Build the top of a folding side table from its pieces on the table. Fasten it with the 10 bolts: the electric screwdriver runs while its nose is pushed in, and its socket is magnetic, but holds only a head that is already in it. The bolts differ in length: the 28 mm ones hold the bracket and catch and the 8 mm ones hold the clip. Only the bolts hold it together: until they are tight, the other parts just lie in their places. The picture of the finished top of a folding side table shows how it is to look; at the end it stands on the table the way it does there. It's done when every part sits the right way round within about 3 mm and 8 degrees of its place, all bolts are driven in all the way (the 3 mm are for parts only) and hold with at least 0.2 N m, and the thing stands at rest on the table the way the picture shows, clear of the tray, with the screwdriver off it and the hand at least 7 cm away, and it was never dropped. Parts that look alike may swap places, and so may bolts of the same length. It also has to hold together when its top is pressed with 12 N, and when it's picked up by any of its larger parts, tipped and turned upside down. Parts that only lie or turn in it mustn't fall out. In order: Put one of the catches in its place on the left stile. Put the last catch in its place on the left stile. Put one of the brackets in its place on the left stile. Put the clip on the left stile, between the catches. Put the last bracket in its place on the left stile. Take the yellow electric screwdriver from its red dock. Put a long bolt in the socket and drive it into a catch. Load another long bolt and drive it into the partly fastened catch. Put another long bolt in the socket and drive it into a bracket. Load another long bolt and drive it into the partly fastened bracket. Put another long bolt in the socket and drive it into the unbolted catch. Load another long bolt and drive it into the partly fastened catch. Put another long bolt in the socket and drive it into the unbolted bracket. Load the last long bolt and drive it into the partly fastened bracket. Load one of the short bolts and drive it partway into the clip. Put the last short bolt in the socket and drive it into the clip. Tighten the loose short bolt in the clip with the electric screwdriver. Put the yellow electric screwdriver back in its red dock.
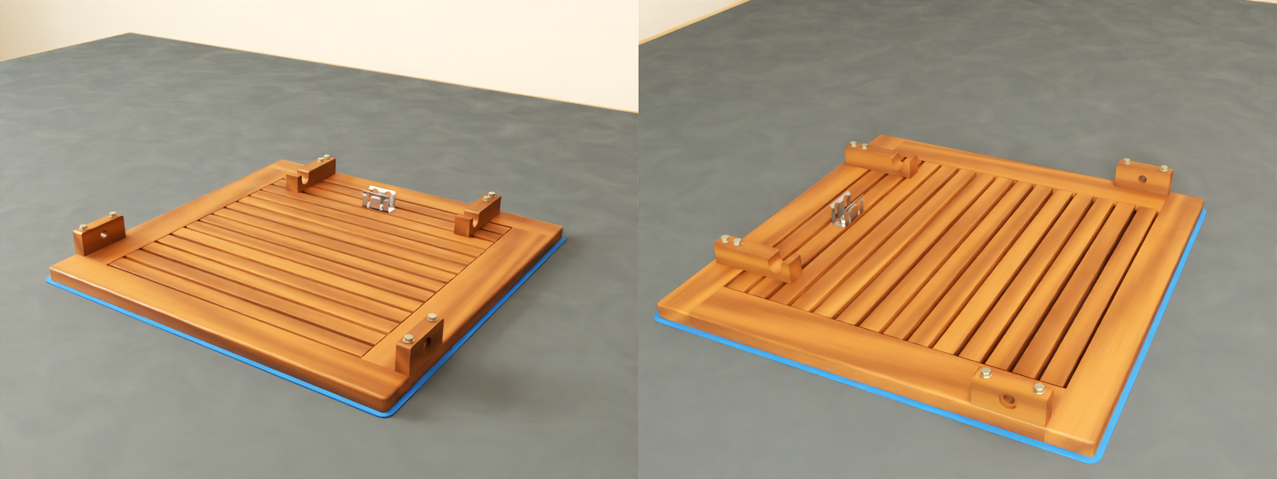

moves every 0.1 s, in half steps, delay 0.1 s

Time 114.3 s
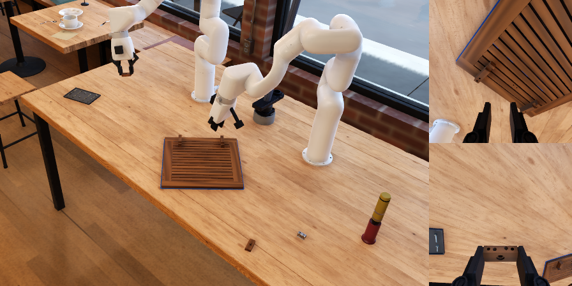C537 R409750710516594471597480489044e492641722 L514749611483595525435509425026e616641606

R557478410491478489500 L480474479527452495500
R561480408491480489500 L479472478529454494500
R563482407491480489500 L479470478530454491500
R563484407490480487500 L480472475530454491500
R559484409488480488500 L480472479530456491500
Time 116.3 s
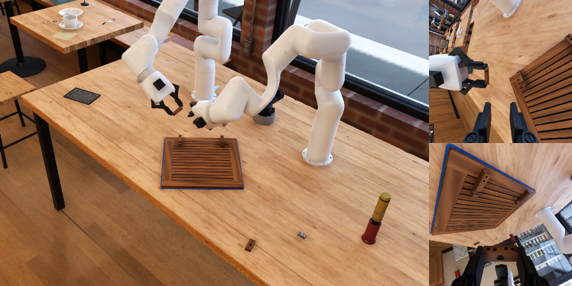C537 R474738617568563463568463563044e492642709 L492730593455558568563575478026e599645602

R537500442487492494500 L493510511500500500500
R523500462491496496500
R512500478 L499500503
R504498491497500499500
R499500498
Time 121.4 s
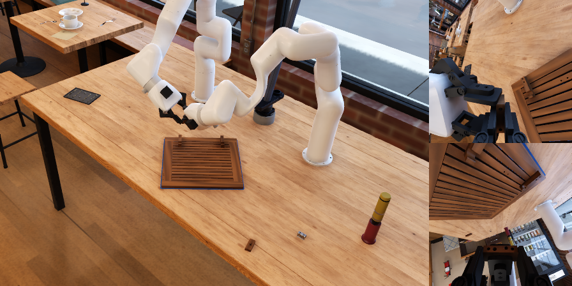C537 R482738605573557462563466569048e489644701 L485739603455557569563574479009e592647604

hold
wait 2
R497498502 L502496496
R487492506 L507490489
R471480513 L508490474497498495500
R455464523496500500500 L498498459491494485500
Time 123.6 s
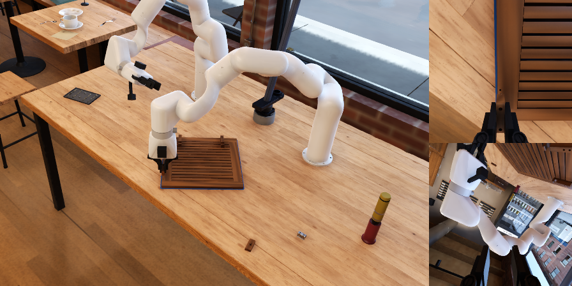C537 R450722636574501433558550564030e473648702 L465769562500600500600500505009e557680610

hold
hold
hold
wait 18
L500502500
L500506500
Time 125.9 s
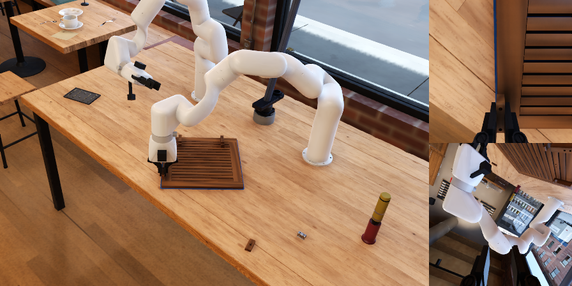C537 R450722636574500433558550564030e473648702 L465772562500600500600500505009e556681609

L500510500
L502512499
L502510499
L503508501
hold
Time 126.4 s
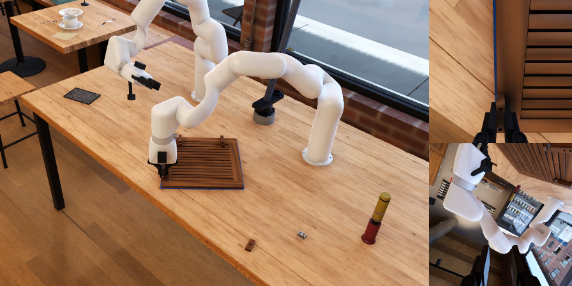C537 R450722636574500433558550564030e473648702 L465774562500600500600500505009e556682609

L501504502
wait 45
L500504500500500500517
hold
hold
hold
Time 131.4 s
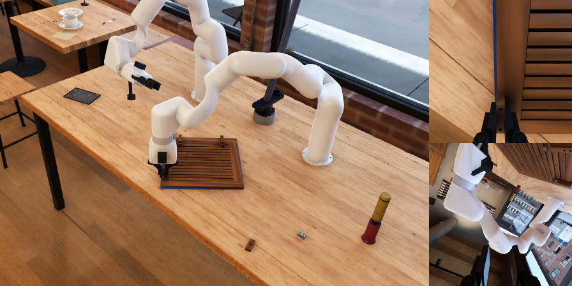C537 R450722636574500433558550564030e473648702 L465775562500600500600500505012e556682610

hold
hold
L500496500
L500486500
L502470499e506490506
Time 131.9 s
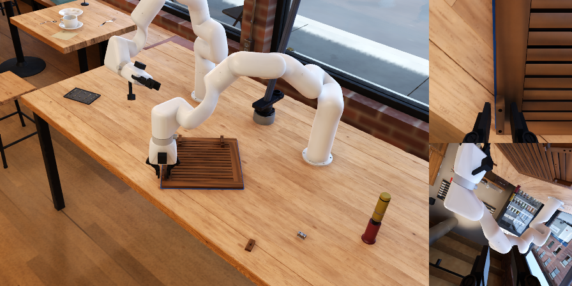C537 R450722636574500433558550564030e473648702 L465775562500600500600500505026e556682610

L510446494500494500500
L523432488500486500518
L548438471500472500500
L572460460502458499500
L593476452501448497500
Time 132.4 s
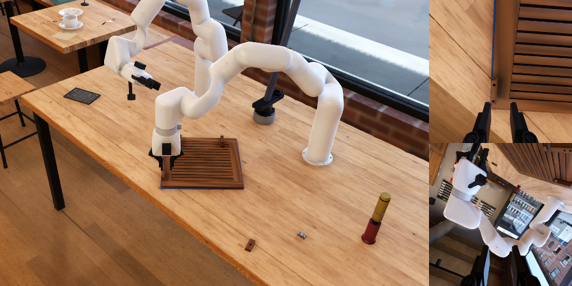C537 R450722636574500433558550564030e473648702 L470762560499600500599501515027e560674611

L600474452500444500500e543450516
L602478451500444500500
L600484452501444497500
L598480449499444498500
L599480448499444498500
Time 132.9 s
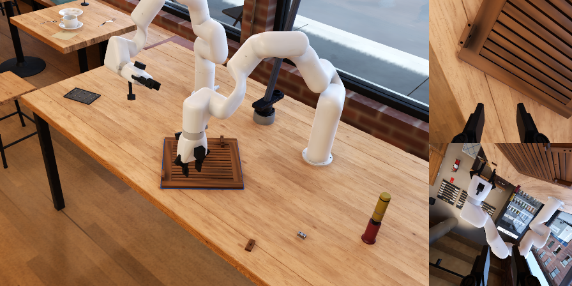C537 R449722636574500433558550564030e473648702 L495756547499600500580500560044e571661614

L598484446500444500500e530476503
L598488446502444499500
L598492449502444499500
L601492447499444498500
L605496449499442498500
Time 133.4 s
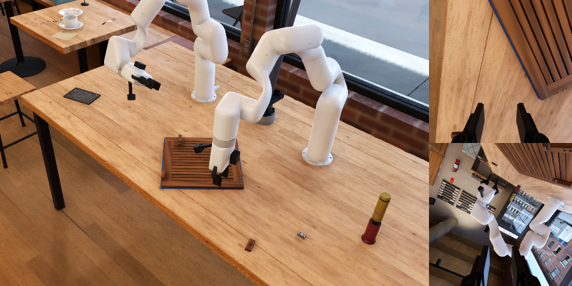C537 R449722636574500433558550564030e473648702 L521752533499600500540500591044e580654614

L602500449499444498500
L605504445500442500500
L600504441500444500500e492504486
L600506441500444500500
L596510446502446499500
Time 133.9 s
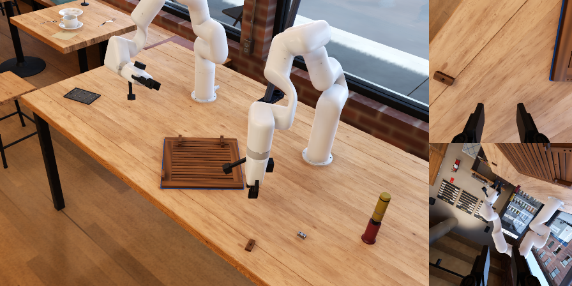C537 R449722636574500432558550564030e473648702 L548752519500600500489500599044e582652612

L600510445499444498500
L598510449499444498500
L599514451500446500500
L597516452500446500500
L582522458500454500500
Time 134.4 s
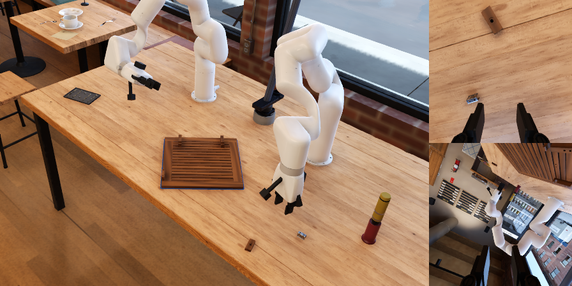C537 R450722636574500432558550564030e473648702 L573755505500600500443500582044e578655604

L559530466500466500500
L541546475499476498500
L519556486497488499500
L505550497
L504534500498498501500
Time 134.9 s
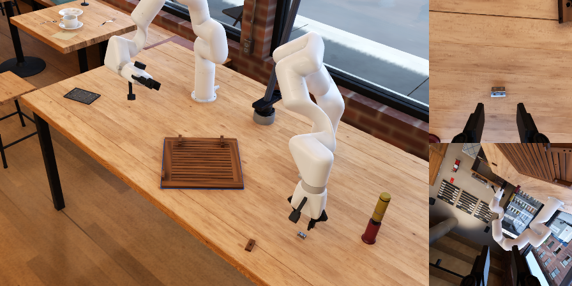C537 R450722636574500432558550564030e473648702 L587765497500600501422500562044e574660593

L498516501
hold
hold
L498500501
hold
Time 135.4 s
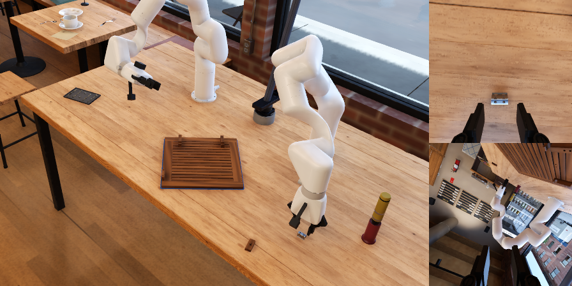C537 R449722636574500433558550564030e473648702 L588770497500600500421500562044e573661591

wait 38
L502504499
L502512499
L502520499
L500526500
L504524500
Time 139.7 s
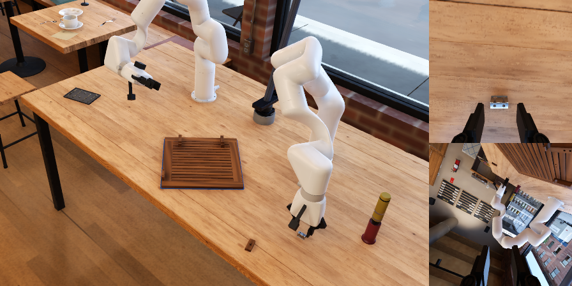C537 R450722636574500433558550564030e473648702 L588772497500600500421500562044e573662590

L501522502
L502514499
L500508500
hold
hold
L500500500500500500474
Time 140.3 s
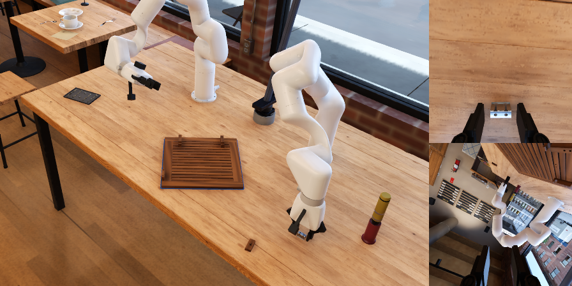C537 R450722636574500433558550564030e473648702 L589776497500600500421500562044e572664588

hold
hold
hold
hold
hold
hold
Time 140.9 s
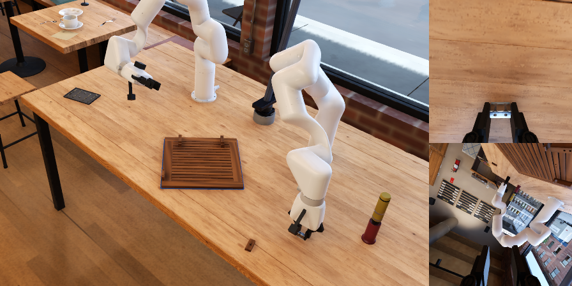C537 R450722636574500433558550564030e473648702 L589776497500600500421500562027e572664588

hold
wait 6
R502500499 L500496500
R505500497 L500486500
R509500492 L498470501
R517498485 L496446505501502502500e511480526
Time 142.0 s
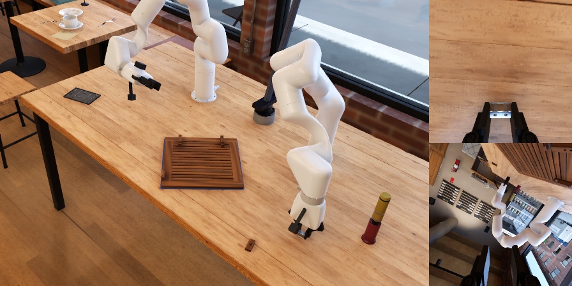C537 R450722636574500432558550564030e473648702 L589775497500600500421500562027e572664588

R526496477 L487428513505504504500
R537496465 L468420532513508513500
R545498458 L449428555521512522500
R553500453 L437438569526514531500
R556498449 L431450578531516535500
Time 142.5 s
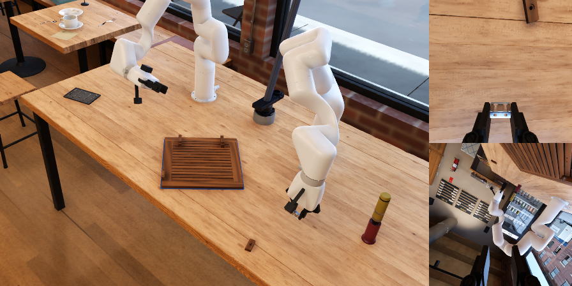C537 R459722627574500433558550564030e477646702 L581757505489599509426486566027e580655596

R557498448 L426452579530516538500
R556502449 L424452578529518539500
R552506451 L425454580527516540500
R557510451 L426454581525516541500
R555514452 L423458585526514543500
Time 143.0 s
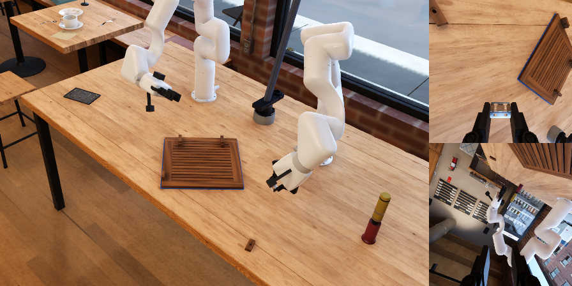C537 R473722614574500433558550564030e483645702 L562745525461585535447448567027e597646598

R553518453 L421460584525514544500e548488494
R552520454 L420464587523514545500
R550522455 L420468587522512543500
R546522457 L423474588522510543500
R545516458 L422478586521508546500
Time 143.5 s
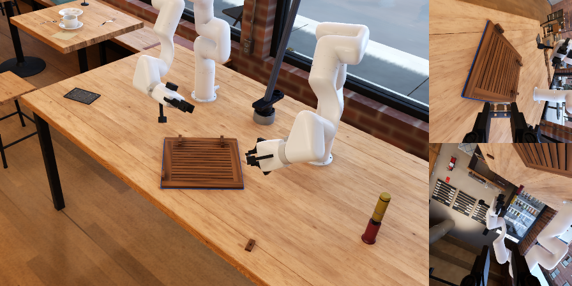C537 R486727602574500433558550564030e484645698 L542736547439557556480421558027e608643597

R541508463 L426482581518506545500e454510505
R537506468 L422484583518506545500
R532502471 L424484582518504545500
R526502474 L428488577519502542500
R522502482 L439490566516500537500
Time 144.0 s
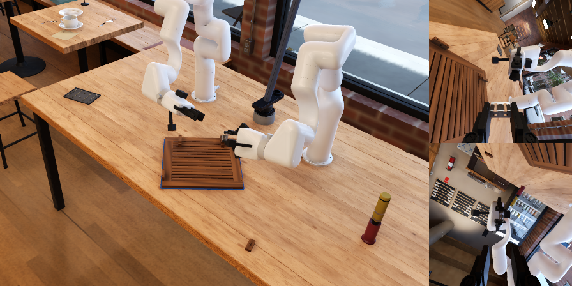C537 R496729593574500433558550564030e486647693 L522731568428520566516412545027e599645598

R513500490 L452492551513500529500
L468496532508498521500
L482500520505500511500
R500500500499500498500 L494500509503500505500
hold
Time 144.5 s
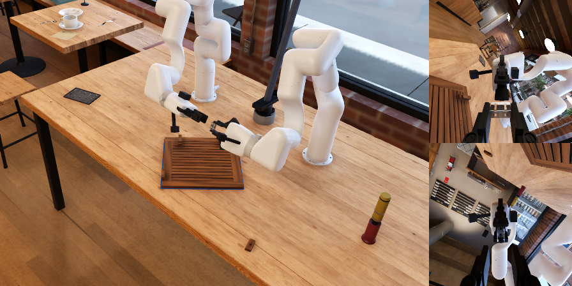C537 R499729591574500433558550564030e486647693 L513730578426501567533413537027e589649598

hold
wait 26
R502500499
R507500493
R518500487
R527502479
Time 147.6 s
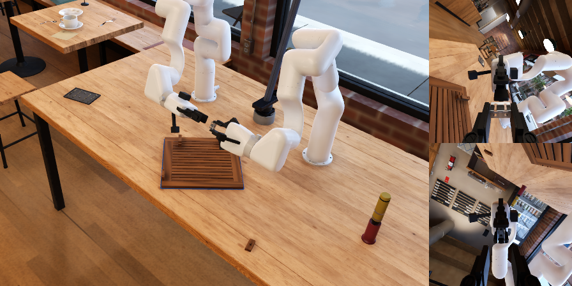C537 R499729591574500433559550564030e486647692 L513729578426500567533413537027e589649598

R528502473
R528502473
R523500476
R518502484500500500500
R513500490500500500477
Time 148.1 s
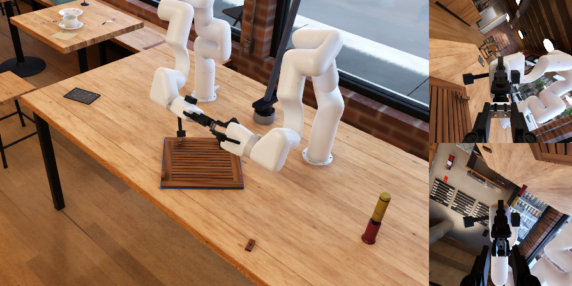C537 R506729585574500433558550564030e487648689 L513729578426500567533413537027e589649598

hold
hold
hold
R500500500
hold
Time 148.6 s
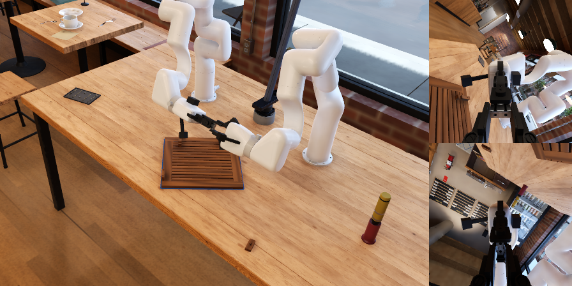C537 R507729584574499433558550564014e487648689 L513729578426500567533413537027e589649598

hold
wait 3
L498500501500500500517
hold
hold
hold
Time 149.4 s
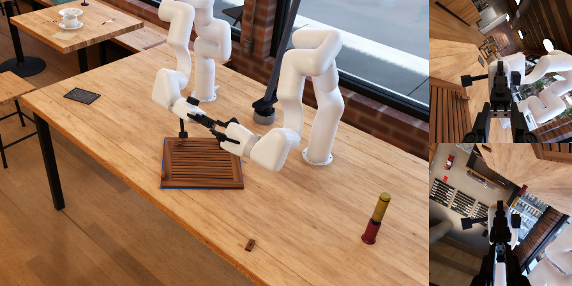C537 R507729584574500433558550564013e487648689 L513729578426500567534413537031e589649598

hold
hold
R497500502 L504500495
R489500509 L513500490e496502500
R481504519502500503500 L524500478
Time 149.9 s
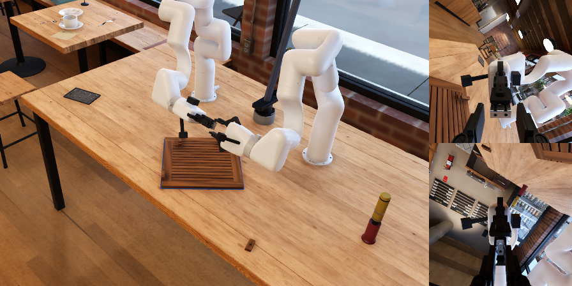C537 R507729584574500433558550564013e487648689 L513729578426500567533413537044e589649598

R478512530508500514500 L538500462497500499500
R483520534516500526500 L547500443490500495517
R491526534524498539500 L545504428477502489500
R497534537532496548500 L536508417463504483500e508496497
R499540540536496555500 L527510403452508476500
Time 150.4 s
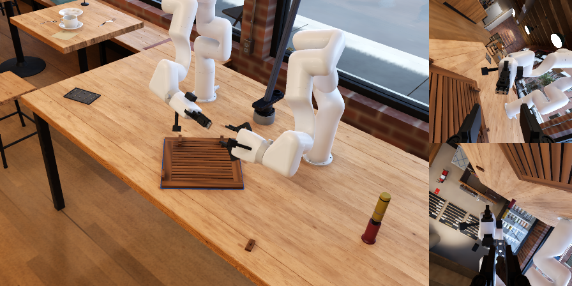C537 R503734592572523435547552571013e491645697 L523730565427511567529416546057e590649595

R499542543537496557500 L521512397446510470500
R497542542539494558500 L517514395442512468500
R495542538541494559500 L518520397441514466500e476510510
R496544535541492559500 L516524396440518464500
R496542535542490556500 L515530399443520465500
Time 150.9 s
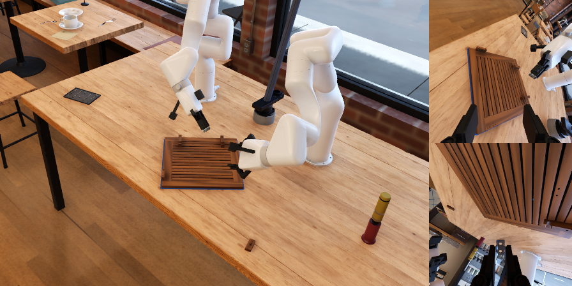C537 R502745603550574455519541589013e499641710 L529734538442560556516442580061e588650596

R496544535541490555500 L517536402446522463500
R499544536541490555500 L518542404447524460500e438544503
R500542535540490550500 L518548404449526459500
R497540530535492542500 L518550404451526459500
R495548522526494531500 L516552403455526457500
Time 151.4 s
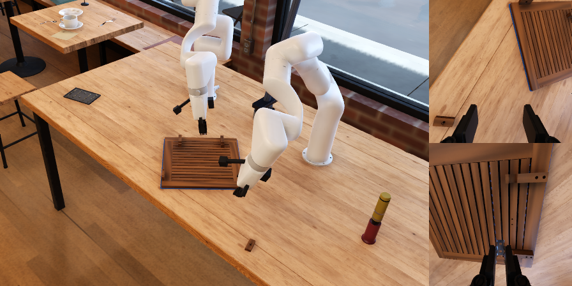C537 R501756611512599489498511599013e501641709 L534744513478594528521477595061e574659596

R497554514519496519500 L512552410458528455500
R500550504 L512550417462526458500e443574500
R502542499 L516548427468522463500
R501534502 L516550443475516471500
R500522500 L516558457482512478500
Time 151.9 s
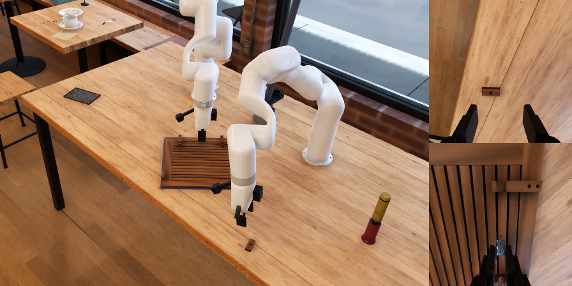C537 R500768614500600500495500600013e498644698 L538756491515599497538497593061e560676594

L514562473489508486500
L516558481
L511546491
L508532497
L500514500
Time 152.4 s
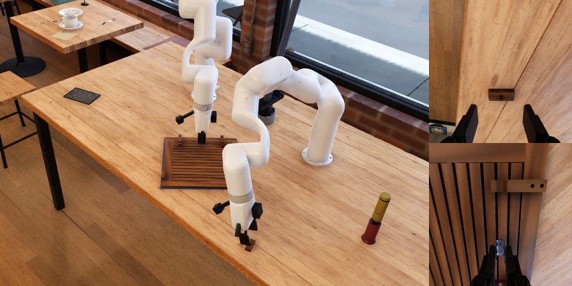C537 R500770614500600500495500600013e498644696 L542770485523597490541500591061e556686592

hold
hold
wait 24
R500502500
R501506502
R501510502499500503500
